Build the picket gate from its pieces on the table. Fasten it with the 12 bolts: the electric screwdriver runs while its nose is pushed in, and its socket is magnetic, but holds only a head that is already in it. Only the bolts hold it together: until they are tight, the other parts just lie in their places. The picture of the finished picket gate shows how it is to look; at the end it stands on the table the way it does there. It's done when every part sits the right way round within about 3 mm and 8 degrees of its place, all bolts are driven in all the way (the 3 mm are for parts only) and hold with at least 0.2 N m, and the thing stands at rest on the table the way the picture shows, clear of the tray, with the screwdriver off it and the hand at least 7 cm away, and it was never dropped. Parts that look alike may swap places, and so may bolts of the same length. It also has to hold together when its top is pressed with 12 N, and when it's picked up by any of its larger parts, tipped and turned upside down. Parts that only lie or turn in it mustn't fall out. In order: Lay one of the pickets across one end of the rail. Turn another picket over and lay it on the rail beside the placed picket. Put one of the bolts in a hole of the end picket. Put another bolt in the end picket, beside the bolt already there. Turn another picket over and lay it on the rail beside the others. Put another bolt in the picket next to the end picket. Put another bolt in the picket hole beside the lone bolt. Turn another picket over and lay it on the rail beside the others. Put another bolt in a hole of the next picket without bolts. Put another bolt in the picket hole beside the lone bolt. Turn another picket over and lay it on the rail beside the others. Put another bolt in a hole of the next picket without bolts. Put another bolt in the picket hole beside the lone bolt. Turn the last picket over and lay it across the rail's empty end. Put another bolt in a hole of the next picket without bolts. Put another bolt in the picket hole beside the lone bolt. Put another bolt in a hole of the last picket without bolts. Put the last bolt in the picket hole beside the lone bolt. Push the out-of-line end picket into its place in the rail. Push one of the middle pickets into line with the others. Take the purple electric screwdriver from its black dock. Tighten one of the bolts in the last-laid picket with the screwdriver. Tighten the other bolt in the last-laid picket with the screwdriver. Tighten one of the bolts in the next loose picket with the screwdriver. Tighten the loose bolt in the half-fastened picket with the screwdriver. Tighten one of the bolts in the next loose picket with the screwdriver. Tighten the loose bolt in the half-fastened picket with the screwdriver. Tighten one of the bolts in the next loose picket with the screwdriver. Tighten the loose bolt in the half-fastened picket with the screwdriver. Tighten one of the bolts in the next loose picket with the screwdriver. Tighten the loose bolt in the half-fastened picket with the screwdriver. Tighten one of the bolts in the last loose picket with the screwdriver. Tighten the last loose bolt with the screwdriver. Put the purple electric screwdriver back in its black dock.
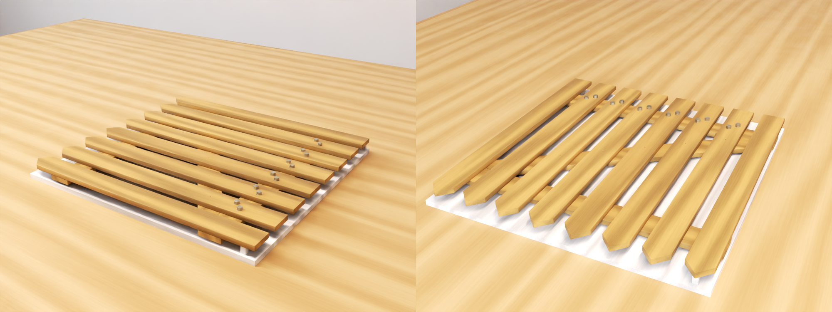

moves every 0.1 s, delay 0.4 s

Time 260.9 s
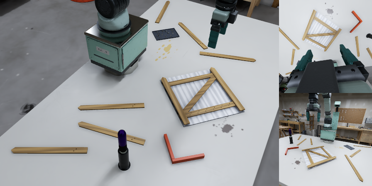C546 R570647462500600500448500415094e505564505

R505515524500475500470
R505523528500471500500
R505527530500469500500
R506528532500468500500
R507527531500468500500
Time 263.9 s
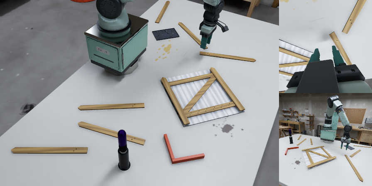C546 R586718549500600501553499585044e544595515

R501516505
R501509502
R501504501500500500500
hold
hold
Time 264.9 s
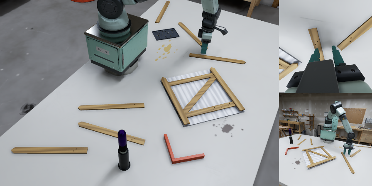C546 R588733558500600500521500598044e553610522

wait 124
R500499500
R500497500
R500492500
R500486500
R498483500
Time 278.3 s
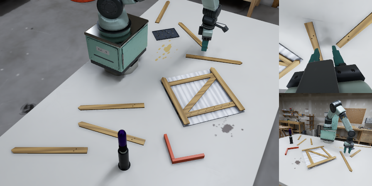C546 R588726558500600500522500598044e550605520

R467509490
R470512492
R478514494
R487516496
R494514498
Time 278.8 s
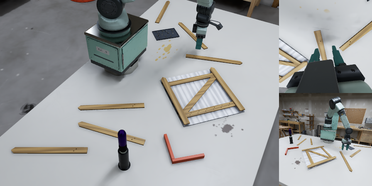C546 R575724555501600500521500598044e546597521

R498510499
R500506500
hold
hold
hold
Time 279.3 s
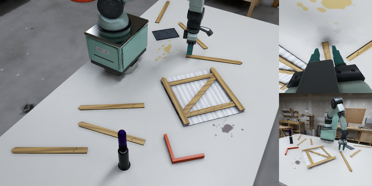C546 R567731552500600500521500598044e547598525

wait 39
R502503500
R504506499
R506510499
R506513499501501500500
R503512500
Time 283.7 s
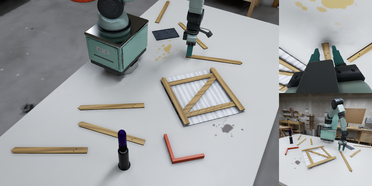C546 R567732553500600500521500598044e548599526

R502508499
R501504500
hold
hold
hold
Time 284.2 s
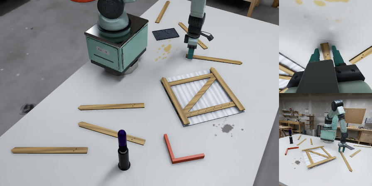C546 R569737552500600501522499598044e550604525

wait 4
R500501500
R500502500
hold
R500501500
R500502500500500500497
hold
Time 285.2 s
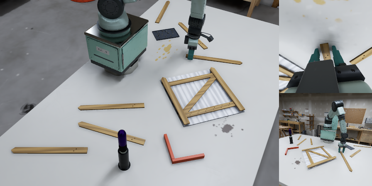C546 R570739552500600501522499598044e551605526

R500501500
R500501500500500500497
hold
R500501501500500500497
hold
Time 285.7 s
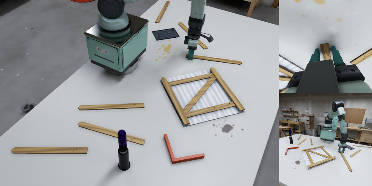C546 R570739552500600501522499598041e551605526

R500501501501500500497
hold
R500501501501499500497
hold
R500501501500500500497
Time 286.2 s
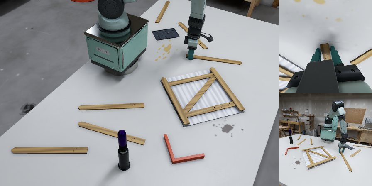C546 R570739552500600500522500598034e551605527

hold
R500501501501500500497
hold
R500501500500500500497
hold
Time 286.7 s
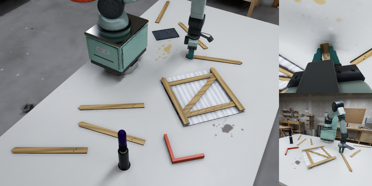C546 R570739552500600500522500598028e551605526

hold
hold
hold
hold
hold
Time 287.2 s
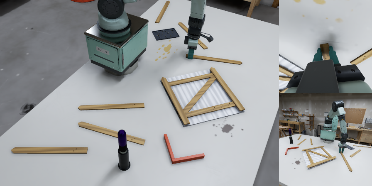C546 R570739552500600500522500598026e551605527

hold
Re501502496
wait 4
R500499500
R500495500
R500488500
R500482500
R500478498501502500500
R501477495500505500500
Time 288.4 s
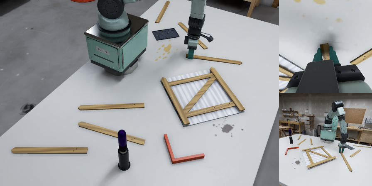C546 R570739552500600500521500598026e551605526

R503480491500511500500
R505485487500517500500
R507489482500522500500
R508491478500525500500
R508492476500528500500
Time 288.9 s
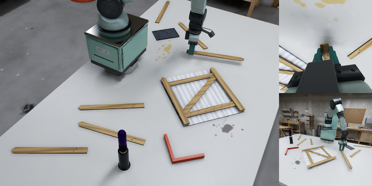C546 R570730551500600501525499597026e547599521

R508493477500528500500
R507493477500528500500
R507493476500528500500
R508493478500527500500
R508494478500527500500
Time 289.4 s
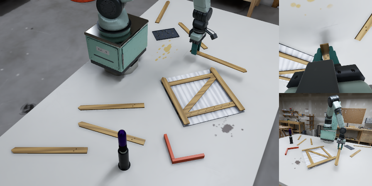C546 R574723541500600501565499576026e543593514

R508496478500527500500
R508497478500527500500
R508498477500528500500
R507499477500528500500
R508500477500527500500
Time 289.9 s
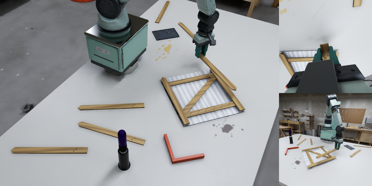C546 R578720528500600501594499534026e540591509

R508500477499527500500
R508500477499528500500
R508500478500527499500
R508500477500528499500
R508499478500527500500
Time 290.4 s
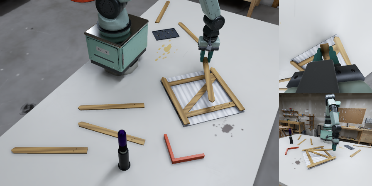C546 R582719516501600501599499484026e539592506

R508499477500527500500
R507499477500528500500
R507499477500528500500
R507499478500527500500
R507500477500528500500
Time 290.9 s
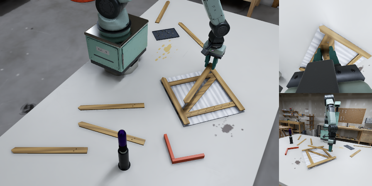C546 R586719506502600500581499442026e539593504

R508501477500528500500
R508500478499527500500
R508499477499528500500
R508499477500528500500
R508500477500528500500
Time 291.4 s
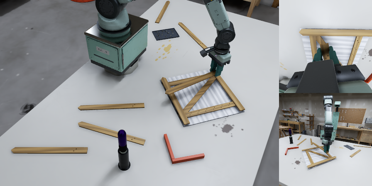C546 R590719493502600500542499409026e540595502

R508501477500527499500
R508502476500528499500
R507503476499528500500
R507503479499527500500
R508504479500527500500
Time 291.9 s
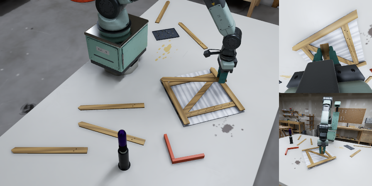C546 R594719480502600499487499401026e543600500

R508503478500528500500
R507503478500527500500
R507503478500527500500
R508503477500527500500
R507504478499526500500
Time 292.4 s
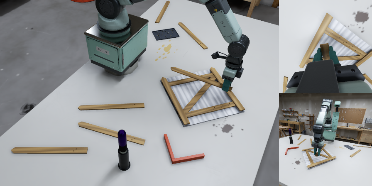C546 R598720468501600498440499420026e546607499

R506507480499523500500
R506510484500519499500
R504514489500513499500
R501516494500507500500
R500514497
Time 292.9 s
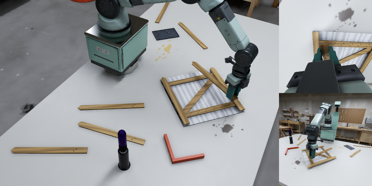C546 R602722458500600498411499454026e548615497

R501509499
R501505500500500500500
hold
R500500500
hold
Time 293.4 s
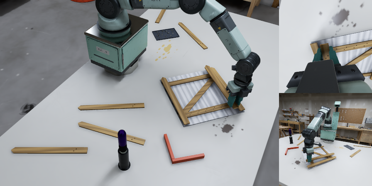C546 R603729452500600498404499474026e550624494

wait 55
R500502500
R500505501501500500500
R500508501
R500511500501501500500
R500510500
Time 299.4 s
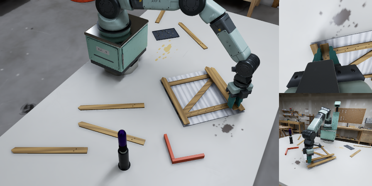C546 R604730452500600497404499474026e550625494

R499507500
R500503501500501500500
R499502501500502501500
hold
R500500500500501500500
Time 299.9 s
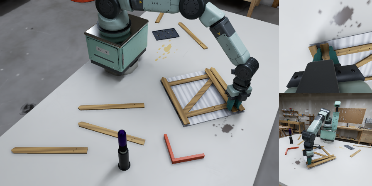C546 R604734453500600499403500475026e550628493

hold
hold
hold
hold
hold
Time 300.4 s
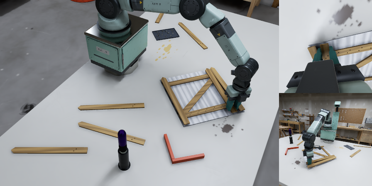C546 R603735453499600499403499477026e551629493

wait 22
R500501500
hold
R500502500
R500502500
R500502500
hold
hold
hold
hold
hold
hold
hold
hold
R500502500500500500504
hold
hold
hold
hold
hold
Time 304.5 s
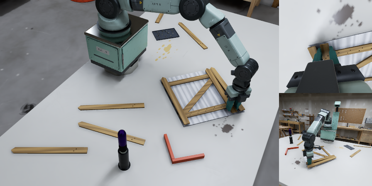C546 R603735453500600499403500476026e551629493

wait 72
R501500500
R502496500
R501489500
R500483500
R497481497499499500500
R493482493499498500514
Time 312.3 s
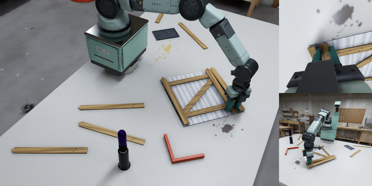C546 R603735453499600499403499476030e550629493

R484485486499495500500
R475489479499492500500
R468494472499489499500
R463497467498487499500
R459500467498486499500
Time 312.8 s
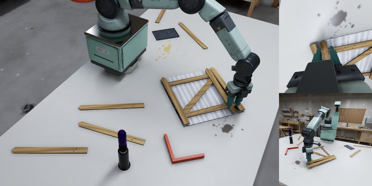C546 R601727451500600498403499474031e549622493

R458500469498486499500
R456500470498485499500
R455499472498485499500
R456498475498486499500
R455497476498486498500
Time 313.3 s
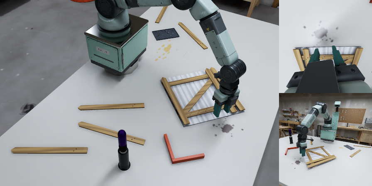C546 R583725435502600495411500454044e541613484

R455498479499485498500
R454498480499485499500
R452499482499485499500
R451500483498485498500
R450501486499485497500
